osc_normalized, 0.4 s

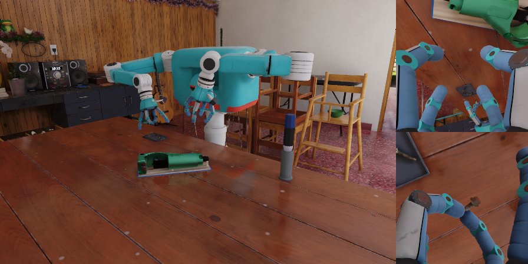R 345 -120 860, 6 32 -94, 92 36 18, 0, tips 0 -6 110, 75 0 122, 0 7 111, -75 0 122. L 408 206 960, -1 -31 -95, 95 30 -11, 58, tips 0 36 124, 36 0 124, 0 -35 123, -35 0 123. Base. Camera 1192 843 1216, -74 -60 -30, -62 78 -2

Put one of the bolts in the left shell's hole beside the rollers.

[0.155, 0.258, 0.114, 0.245, 0.212, -0.326, 0.99, 0.000, 0.000, 0.000, 0.000, 0.000, 0.000, 0.000, 0.000, 0.000, 0.000, 0.000, 0.000, -0.046, -0.348, 0.039, -0.288, 0.112, 0.264, 0.08, 0.000, 0.000, 0.000, 0.000, 0.000, 0.000, 0.000, 0.000, 0.000, 0.000, 0.000, 0.000, 0.000, 0.000, 0.000]
